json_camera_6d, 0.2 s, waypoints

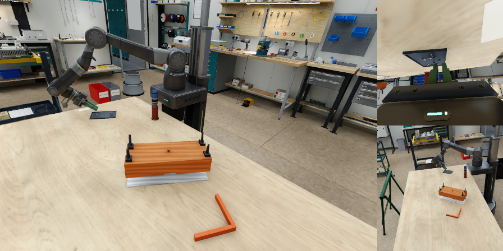R -584 -109 1197, 70 50 51, -27 -47 84, 10. Base. Camera 552, 7 -88 -48
{"arm": {"position": [-0.584, -0.109, 1.197], "rotation": [-0.658, 0.728, 0.192, -0.275, -0.469, 0.839], "gripper": 0.010}, "base": [0.000, 0.000, 0.000]}

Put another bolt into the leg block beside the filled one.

{"arm": {"position": [-0.564, -0.104, 1.205], "rotation": [-0.660, 0.724, 0.200, -0.260, -0.470, 0.844], "gripper": 0.010}, "base": [0.000, 0.000, 0.000]}
